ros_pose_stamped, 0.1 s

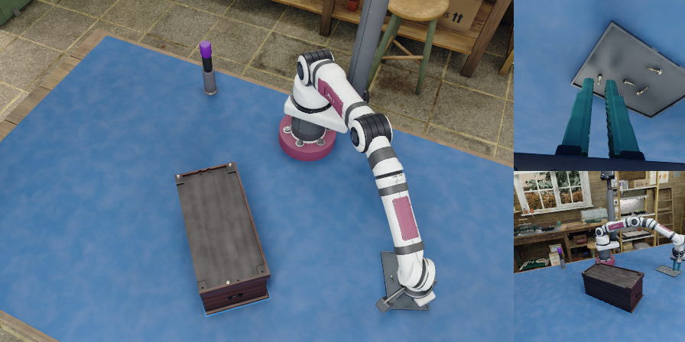R 359 410 33, -25 21 -94, -65 -76 0, 13. Camera 835 221 1068, -51 -24 -82, -42 91 0
pose: {position: {x: 0.3589, y: 0.4098, z: 0.0325}, orientation: {x: -0.925, y: 0.341, z: 0.155, w: 0.058}}
gripper: {position: 0.0131}

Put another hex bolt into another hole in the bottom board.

pose: {position: {x: 0.3584, y: 0.4096, z: 0.0290}, orientation: {x: -0.925, y: 0.341, z: 0.155, w: 0.058}}
